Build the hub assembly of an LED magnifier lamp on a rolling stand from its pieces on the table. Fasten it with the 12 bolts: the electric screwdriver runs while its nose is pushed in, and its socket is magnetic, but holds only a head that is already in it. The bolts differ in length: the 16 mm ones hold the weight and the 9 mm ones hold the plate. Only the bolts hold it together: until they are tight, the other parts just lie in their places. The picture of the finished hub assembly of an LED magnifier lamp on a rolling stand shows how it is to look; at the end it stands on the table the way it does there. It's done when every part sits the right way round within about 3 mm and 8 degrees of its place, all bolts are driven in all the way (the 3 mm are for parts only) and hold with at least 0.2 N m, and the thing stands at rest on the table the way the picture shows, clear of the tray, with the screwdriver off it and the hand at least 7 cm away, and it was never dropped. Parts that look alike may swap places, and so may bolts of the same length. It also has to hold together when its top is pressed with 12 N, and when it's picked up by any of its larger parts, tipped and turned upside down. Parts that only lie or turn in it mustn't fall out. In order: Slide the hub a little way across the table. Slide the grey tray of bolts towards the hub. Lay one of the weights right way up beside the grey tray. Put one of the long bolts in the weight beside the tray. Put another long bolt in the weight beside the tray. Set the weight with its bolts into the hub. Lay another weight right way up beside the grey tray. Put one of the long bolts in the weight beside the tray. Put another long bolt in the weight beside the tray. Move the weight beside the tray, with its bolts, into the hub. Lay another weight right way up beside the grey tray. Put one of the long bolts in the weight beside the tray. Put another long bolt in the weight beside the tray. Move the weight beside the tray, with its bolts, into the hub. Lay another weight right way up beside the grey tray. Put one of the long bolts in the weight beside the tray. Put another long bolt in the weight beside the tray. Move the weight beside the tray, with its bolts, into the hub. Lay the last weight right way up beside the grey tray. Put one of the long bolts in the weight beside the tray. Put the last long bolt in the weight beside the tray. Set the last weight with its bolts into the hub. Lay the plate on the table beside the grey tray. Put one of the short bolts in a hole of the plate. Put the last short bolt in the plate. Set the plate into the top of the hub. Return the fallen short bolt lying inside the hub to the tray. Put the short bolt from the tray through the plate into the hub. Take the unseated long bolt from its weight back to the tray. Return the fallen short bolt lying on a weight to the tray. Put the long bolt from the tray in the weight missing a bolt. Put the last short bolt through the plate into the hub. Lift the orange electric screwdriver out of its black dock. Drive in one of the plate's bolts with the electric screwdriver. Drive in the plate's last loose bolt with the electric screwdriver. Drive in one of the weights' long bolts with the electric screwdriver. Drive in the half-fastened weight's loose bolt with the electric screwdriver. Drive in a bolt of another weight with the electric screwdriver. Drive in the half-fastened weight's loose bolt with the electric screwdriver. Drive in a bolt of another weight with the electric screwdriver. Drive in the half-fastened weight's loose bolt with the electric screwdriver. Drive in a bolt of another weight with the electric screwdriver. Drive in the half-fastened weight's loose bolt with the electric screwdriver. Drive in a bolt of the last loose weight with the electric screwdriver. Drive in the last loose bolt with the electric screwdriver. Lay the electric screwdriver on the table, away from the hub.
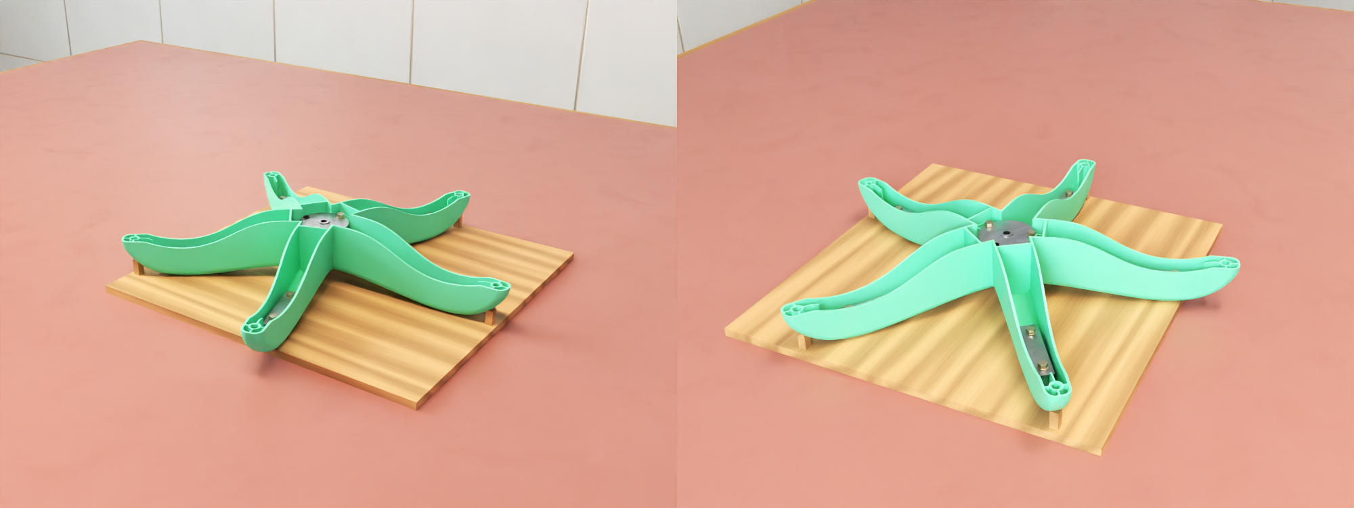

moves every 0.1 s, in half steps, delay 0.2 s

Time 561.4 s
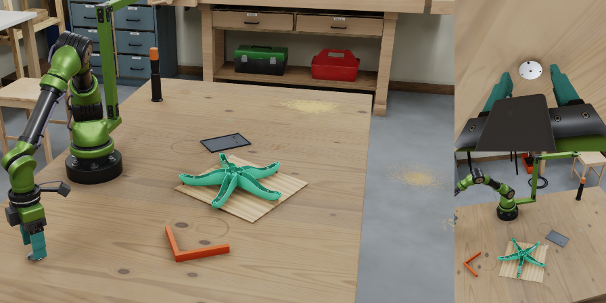C526 R383703527500600500440500580060e406596582

R500510500500500500500
R500504500500500500496
hold
R500500500500500500496
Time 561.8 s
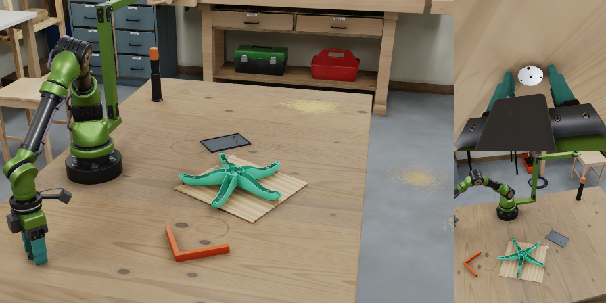C526 R383706527500600500440500580052e406597581

hold
R502500501500500500496
hold
R500500500500500500496
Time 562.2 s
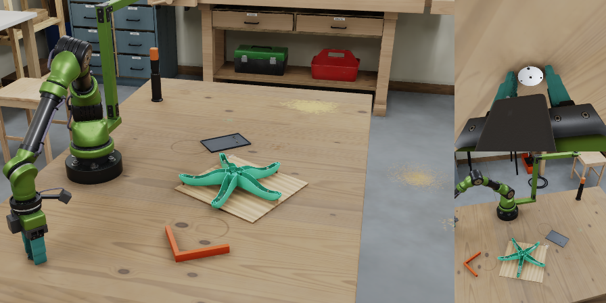C526 R383706527500600500440500580044e406597581

hold
R500500500500500500496
hold
R500500500500500500496
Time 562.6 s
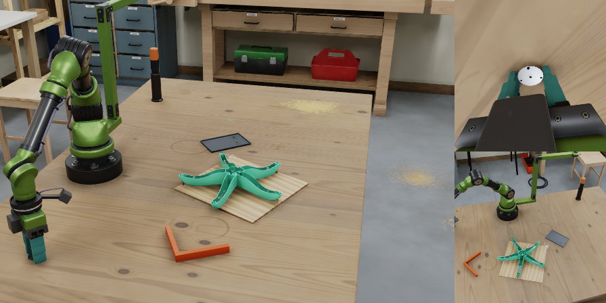C526 R383706527500600500440500580040e406597581

R500500500500500500505
hold
hold
hold
Re514506497
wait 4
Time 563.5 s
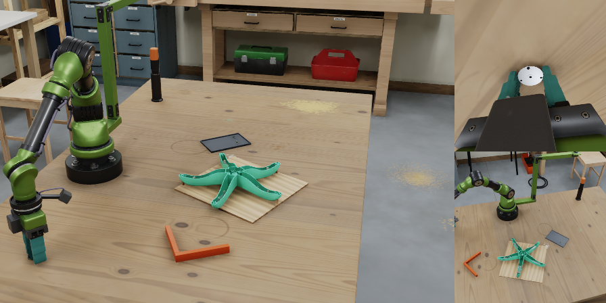C526 R383706527500600500440500580040e408598581

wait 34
R500498500
R503478499
R504454501500498500500
R522434503500488500500
R543424504502478501500
R557426509502470501500
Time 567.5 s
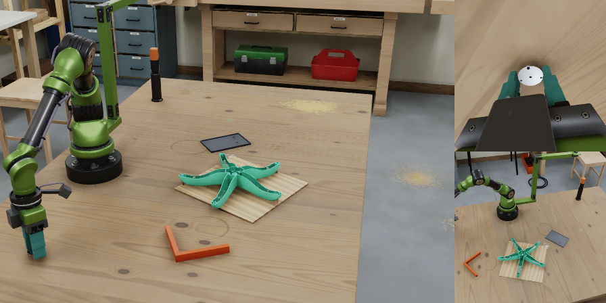C526 R383701527500600500439500580040e408595583

R563434513501466498500
R565452517501466498500
R567468518500464500500
R568482521500462500500
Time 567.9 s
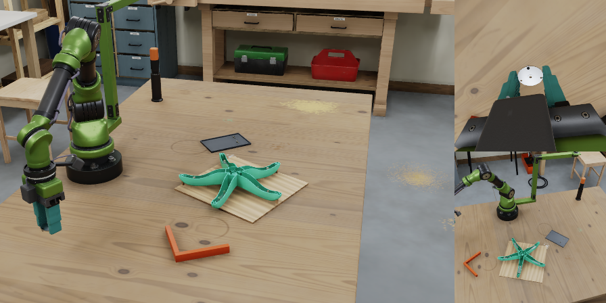C526 R395685529500600500424500565040e410587594

R566488520500464500500
R565494522500464500500
R565498524501462498500
R563500525503464499500
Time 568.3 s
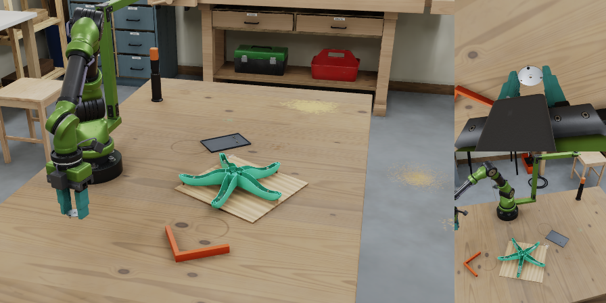C526 R409680533500600499409500542040e412584601

R562500527500464500500
R560500528500464500500
R560500528500464500500
R558500532500464500500
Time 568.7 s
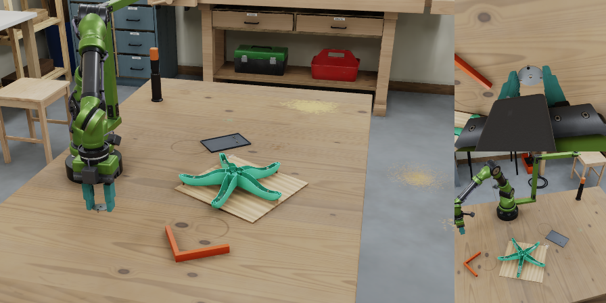C526 R423680539500600500401500514040e414582605

R555500532500464500500
R556500535500462500500
R555500537501462498500
R552500537501464498500
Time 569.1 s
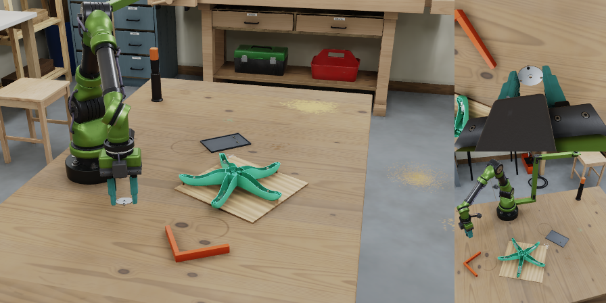C526 R438680547500600500401500483040e416581610

R551500539500464500500
R550500541500464500500
R550500541500464500500
R547498541500464500500
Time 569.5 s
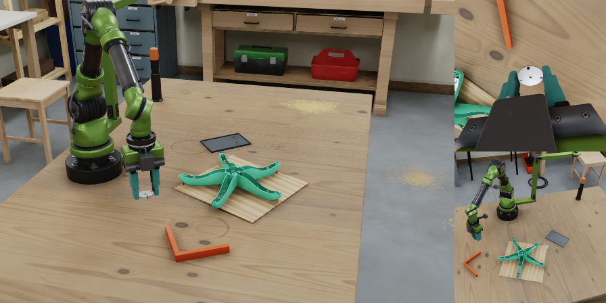C526 R449680555500600500410500456040e417580613

R545498544500464500500
R544500546500464500500
R542500545500462500500
R541500547503462499500
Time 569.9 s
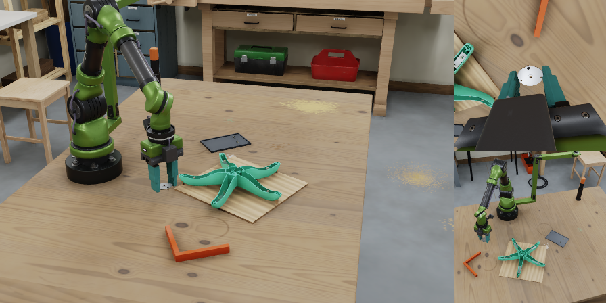C526 R460680565500600499426500433040e418580616

R540500548503464499500
R539500550500464500500
R538500552500464500500
R534500549500464500500
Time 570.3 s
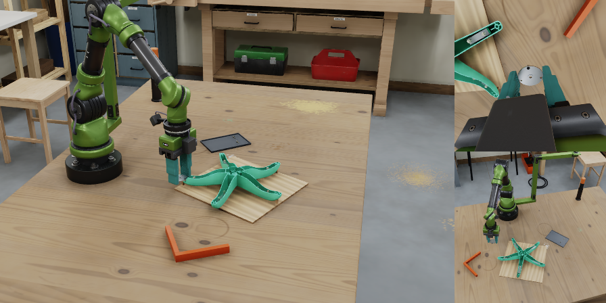C526 R468680574500600500445500416040e419580617

R533500551500464500500
R534500554500464500500
R531500554500464500500
R529500553501462498500
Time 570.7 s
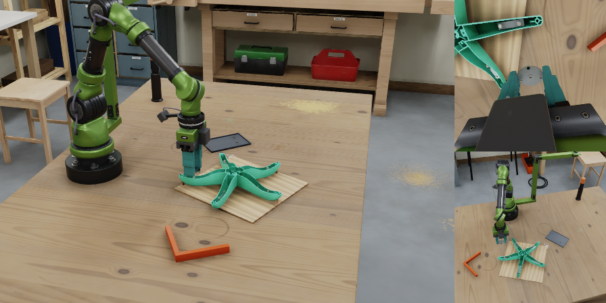C526 R477680587500600500474500403040e421579621

R528500555501462498500
R527500557500464500500
R524500557500464500500
R524500557500464500500
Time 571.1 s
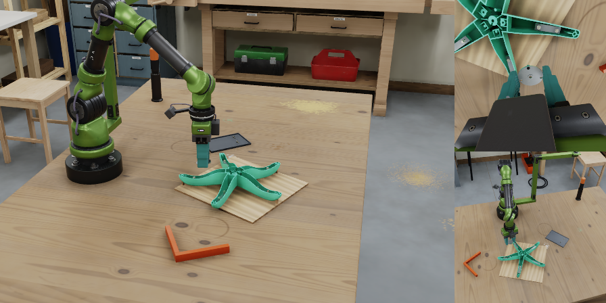C526 R482680597500600500499500400040e422579622

R523500559500464500500
R520500559500464500500
R518500560500464500500
R518500560502464501500
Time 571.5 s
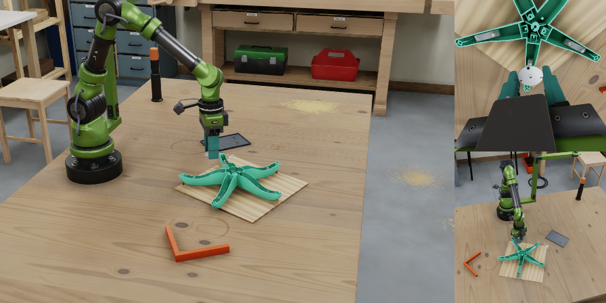C526 R488680612500600500530500405040e424580625

R517500562502464501500
R515500563501462498500
R514500562501462498500
R513500564500464500500
